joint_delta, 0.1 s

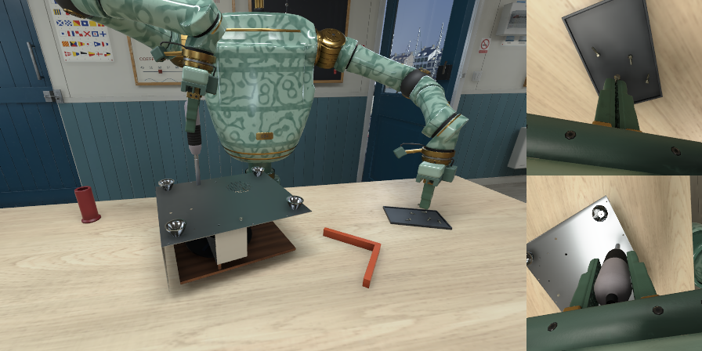R joints 116 40 -112 120 -117 106 -49, 396 -204 277, -3 -22 -97, -100 -2 3, 31. L joints 52 60 -67 89 94 -87 91, 449 395 54, 0 0 -100, -61 79 0, 2. Torso joints 354. Base. Camera 980 -120 364, -93 13 -35, 14 99 -1

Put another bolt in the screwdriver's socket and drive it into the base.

R504510508515493493514490 L499501500501499501500498
